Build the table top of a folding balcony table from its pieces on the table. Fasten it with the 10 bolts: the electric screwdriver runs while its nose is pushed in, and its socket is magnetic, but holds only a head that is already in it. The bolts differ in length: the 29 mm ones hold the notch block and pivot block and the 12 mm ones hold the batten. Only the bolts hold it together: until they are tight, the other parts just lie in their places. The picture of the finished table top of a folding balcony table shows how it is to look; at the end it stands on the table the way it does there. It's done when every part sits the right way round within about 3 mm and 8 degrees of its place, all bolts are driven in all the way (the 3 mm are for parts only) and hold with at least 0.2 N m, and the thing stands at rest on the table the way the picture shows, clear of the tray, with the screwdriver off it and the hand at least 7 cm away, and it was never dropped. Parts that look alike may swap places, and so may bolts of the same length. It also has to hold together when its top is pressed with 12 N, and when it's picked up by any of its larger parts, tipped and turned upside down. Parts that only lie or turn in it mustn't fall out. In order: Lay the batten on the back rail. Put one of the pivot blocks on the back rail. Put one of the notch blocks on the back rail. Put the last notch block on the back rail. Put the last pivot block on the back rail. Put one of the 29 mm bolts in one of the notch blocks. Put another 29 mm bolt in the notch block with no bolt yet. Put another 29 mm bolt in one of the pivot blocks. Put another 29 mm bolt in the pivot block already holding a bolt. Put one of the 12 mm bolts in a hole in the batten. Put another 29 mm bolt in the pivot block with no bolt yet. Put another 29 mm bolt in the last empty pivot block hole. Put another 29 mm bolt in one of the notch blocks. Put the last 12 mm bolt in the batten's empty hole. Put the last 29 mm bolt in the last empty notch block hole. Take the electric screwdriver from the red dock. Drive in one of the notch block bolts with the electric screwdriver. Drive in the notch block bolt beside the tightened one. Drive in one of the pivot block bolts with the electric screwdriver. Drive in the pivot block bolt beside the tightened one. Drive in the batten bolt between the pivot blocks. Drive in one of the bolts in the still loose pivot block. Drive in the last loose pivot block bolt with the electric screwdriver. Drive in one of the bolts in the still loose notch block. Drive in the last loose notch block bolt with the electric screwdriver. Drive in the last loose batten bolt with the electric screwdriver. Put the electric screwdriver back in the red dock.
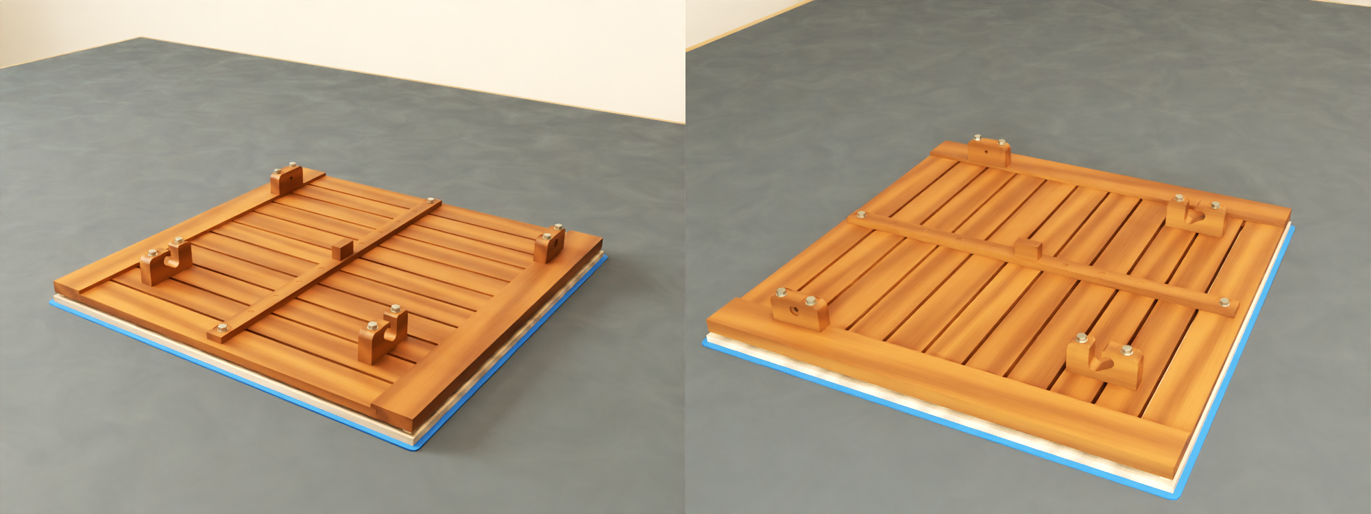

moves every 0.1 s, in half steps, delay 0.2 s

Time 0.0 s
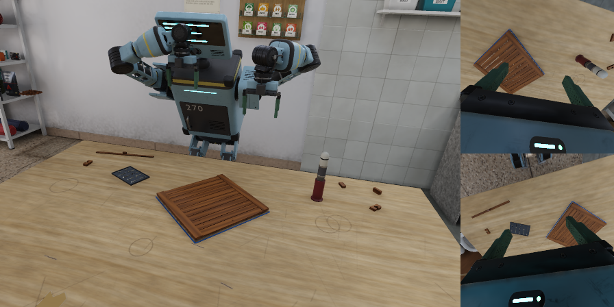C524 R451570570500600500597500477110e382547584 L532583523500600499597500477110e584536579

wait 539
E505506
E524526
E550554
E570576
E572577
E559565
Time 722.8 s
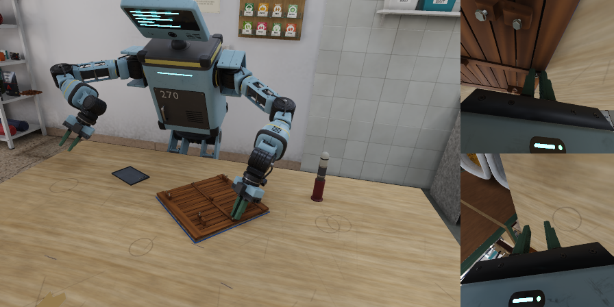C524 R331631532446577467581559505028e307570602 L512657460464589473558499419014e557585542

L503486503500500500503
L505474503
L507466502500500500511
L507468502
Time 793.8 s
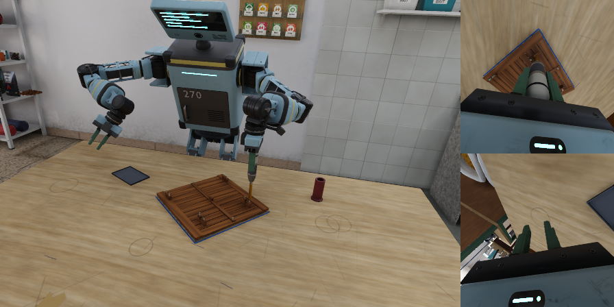C524 R359631539446577467581559505028e334570609 L525619479500600500476500403031e571579539

L500502500
hold
L500502500
L500502498
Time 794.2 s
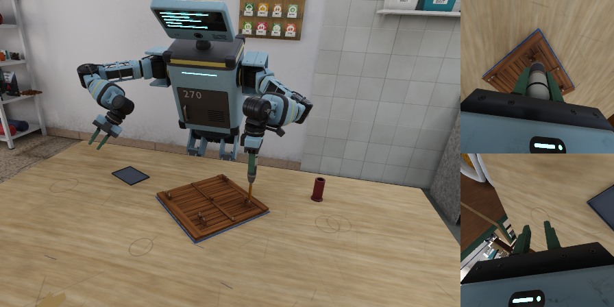C524 R359631539445577467581559505028e334570609 L525620479500600500476500403031e571580539

L500502498
L500498500
hold
hold
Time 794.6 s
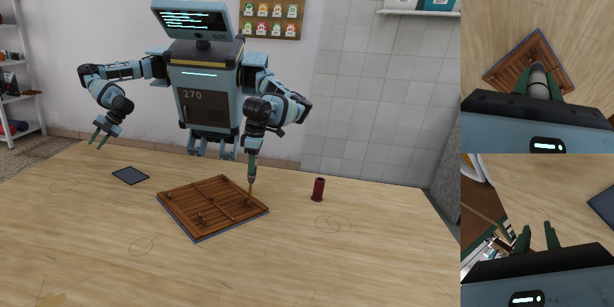C524 R359631539446577467581559505028e334570609 L525620479500600500476500403031e571580539

hold
hold
hold
hold
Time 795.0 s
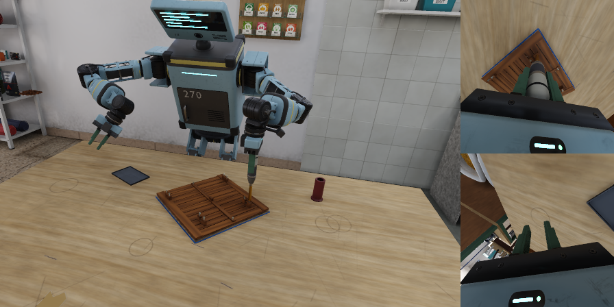C524 R359631539446577467581559505028e334570609 L525620479500600500476500403031e571580539

hold
hold
hold
L500496500
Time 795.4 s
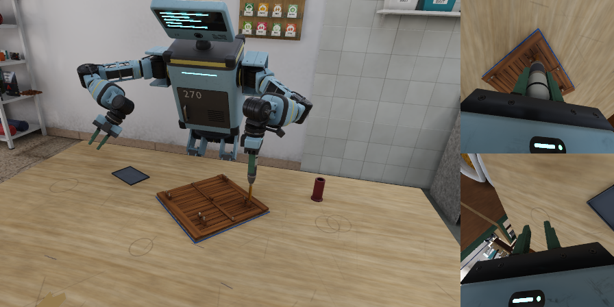C524 R359631539446577467581559505028e334570609 L525620479500600500476500403031e571580539

hold
L498496500
L499498502
hold
L500500502
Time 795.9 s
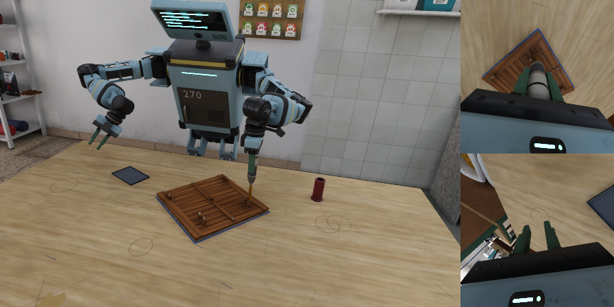C524 R359631539445577467581559505028e334570609 L525620479500600500476500403031e571580539

L500502502
L500502502
L500502500
L500498500
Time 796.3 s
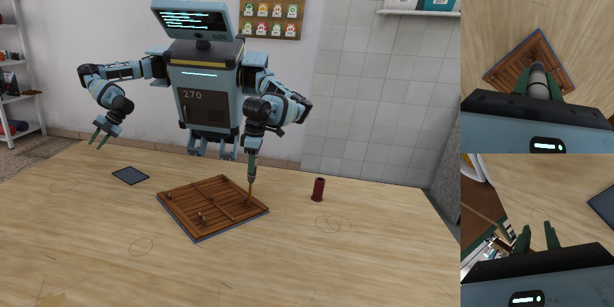C524 R359631539446577467581559505028e334570609 L525620479500600500476500403031e572580539

hold
hold
hold
hold
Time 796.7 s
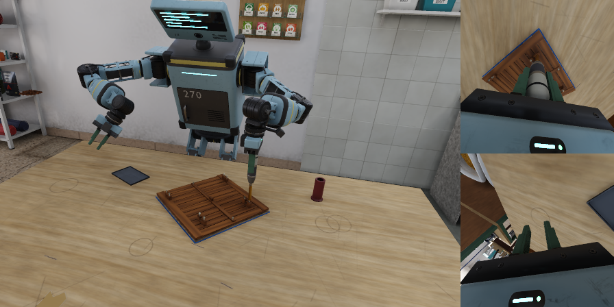C524 R359631539446577467581559505028e334570609 L525620479500600500476500403031e571580539

hold
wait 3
L500500500
L500506500
L500512500
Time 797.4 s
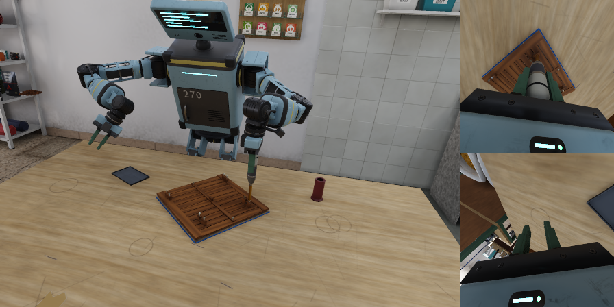C524 R359631539446577467581559505028e334570609 L525620479500600500476500403031e572580539

L500514500
hold
hold
L500508502
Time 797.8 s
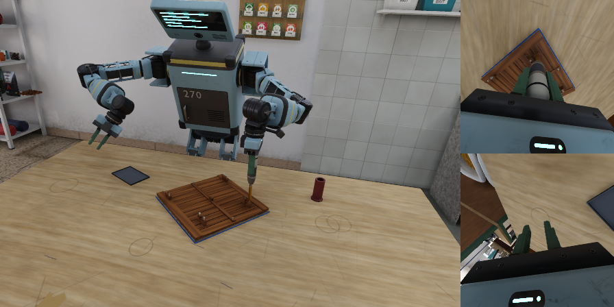C524 R359631539446577467581559505028e334570609 L525621479500600499476499403031e571581539

L500510502
L500512500
hold
hold
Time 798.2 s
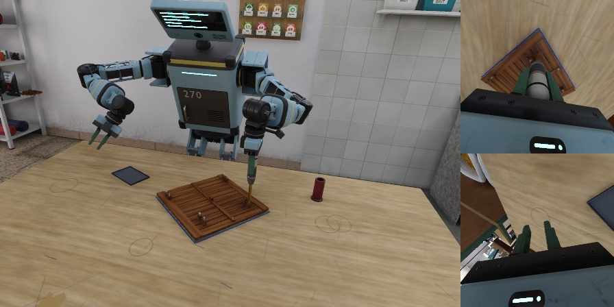C524 R359631539446577467581559505028e334570609 L525621479500600499476499403031e572581539

L500510500
hold
L500512500
hold
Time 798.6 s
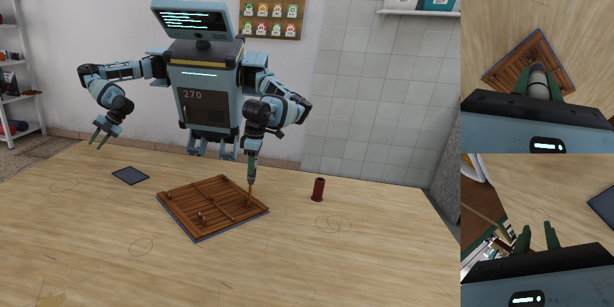C524 R359631539446577467581559505028e334570609 L525622479500600499476499403031e571581539

hold
hold
L500512500
hold
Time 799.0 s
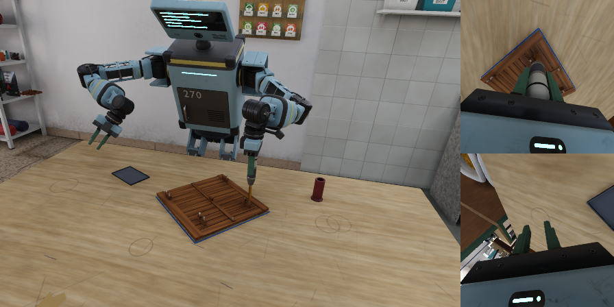C524 R359631539446577467581559505028e334570609 L525622479500600499476499403031e571581539

hold
L500512500
hold
hold
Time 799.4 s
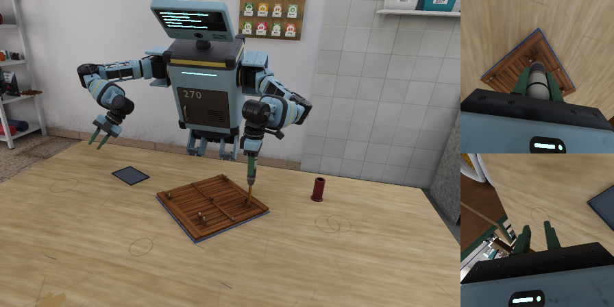C524 R359631539446577467581559505028e334570609 L525622479500600500476500403031e571581539

L500512500
hold
L500512500
hold
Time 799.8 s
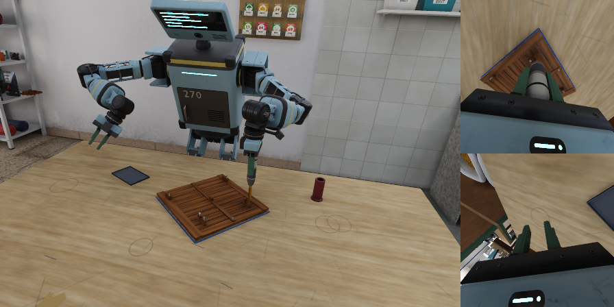C524 R359631539446577467581559505028e334570609 L525622479500600500476500403031e571581539

L500512500
hold
L500512500
hold
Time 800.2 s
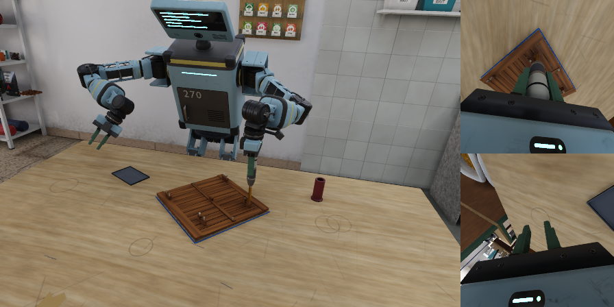C524 R359631539446577467581559505028e334570609 L525623479500600500476500403031e571581539

L500512500
hold
L500512500
hold
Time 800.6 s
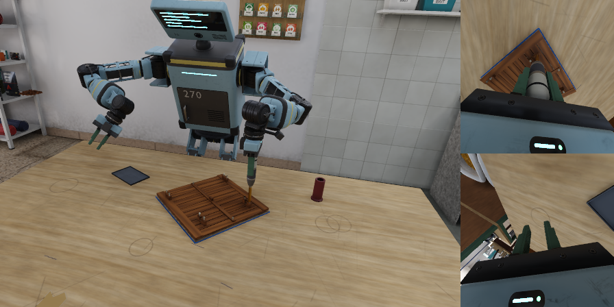C524 R359631539446577467581559505028e334570609 L525623479500600500476500403031e571581539

L500512500
hold
L500512500
hold
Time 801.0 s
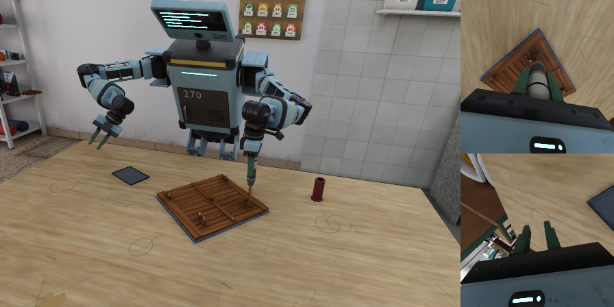C524 R359631539446577467581559505028e334570609 L525623479500600500476500403031e571581539

L500514500
hold
L500512500
hold
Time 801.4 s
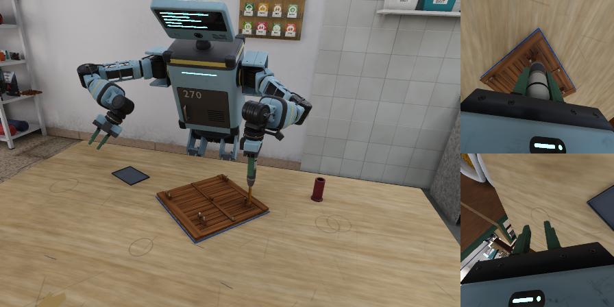C524 R359631539446577467581559505028e334570609 L525623479500600500476500403031e571581539

hold
L500512500
hold
L500512500
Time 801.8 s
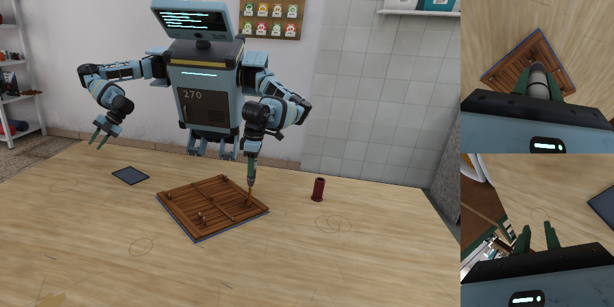C524 R359631539446577467581559505028e334570609 L525623479500600500476500403031e571581539

L500514500
hold
hold
hold
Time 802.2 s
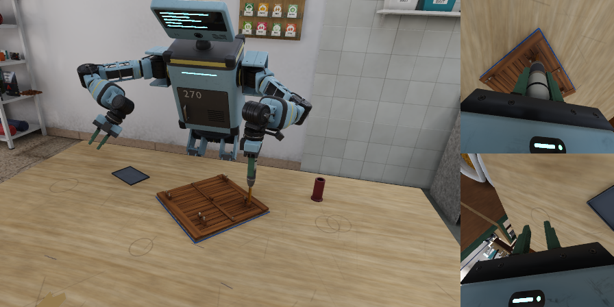C524 R359631539446577467581559505028e334570609 L525623479500600500477500403031e571581539

hold
hold
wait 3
L502506500
L502488500
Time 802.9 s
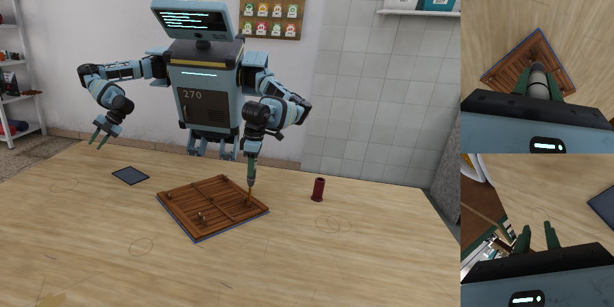C524 R359631539446577467581559505028e334570609 L525623479500600500476500403031e571581539

L500478500
L500482500
hold
hold
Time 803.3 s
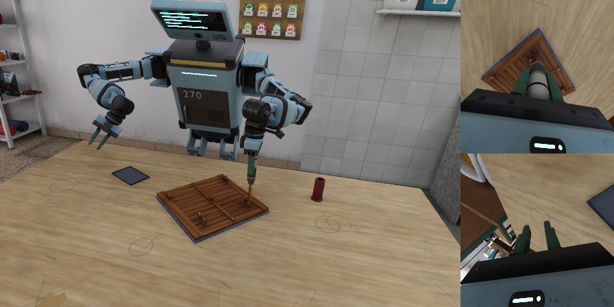C524 R359631539445577467581559505028e334570609 L525621479500600500476500403031e571581539

hold
hold
hold
hold
